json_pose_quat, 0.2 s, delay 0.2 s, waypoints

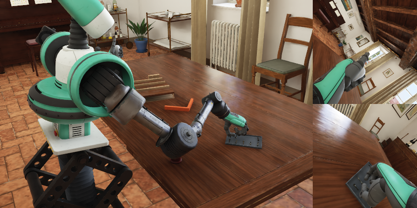R 624 -204 11, 5 -3 -100, 86 -51 6, 2, tips 18 35 107, 18 59 107, 7 43 74, -10 40 66, -21 39 60. L 501 614 272, 95 -17 26, -15 -98 -10, 0, tips 68 -94 79, 21 -36 79, 5 -30 68, -11 -28 65, -27 -35 71. Base. Camera -230 -1033 706, 44 79 -41, 86 -50 -4
{"right": {"position": [0.624, -0.204, 0.011], "rotation": [0.027, 0.869, 0.494, 0.014], "gripper": 0.002, "thumb": [0.018, 0.035, 0.107], "index": [0.018, 0.059, 0.107], "middle": [0.007, 0.043, 0.074], "ring": [-0.010, 0.040, 0.066], "little": [-0.021, 0.039, 0.060]}, "left": {"position": [0.501, 0.614, 0.272], "rotation": [0.030, 0.604, -0.084, 0.792], "gripper": 0.000, "thumb": [0.068, -0.094, 0.079], "index": [0.021, -0.036, 0.079], "middle": [0.005, -0.030, 0.068], "ring": [-0.011, -0.028, 0.065], "little": [-0.027, -0.035, 0.071]}, "base": [0.000, 0.000, 0.000]}

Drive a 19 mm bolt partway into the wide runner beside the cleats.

{"right": {"position": [0.625, -0.203, 0.011], "rotation": [0.029, 0.868, 0.495, 0.013], "thumb": [0.018, 0.034, 0.106], "index": [0.018, 0.059, 0.108]}, "left": {"position": [0.501, 0.615, 0.266], "rotation": [0.031, 0.604, -0.083, 0.792], "thumb": [0.064, -0.095, 0.080], "index": [0.022, -0.037, 0.074], "middle": [0.005, -0.032, 0.062], "ring": [-0.012, -0.030, 0.060], "little": [-0.027, -0.035, 0.067]}}
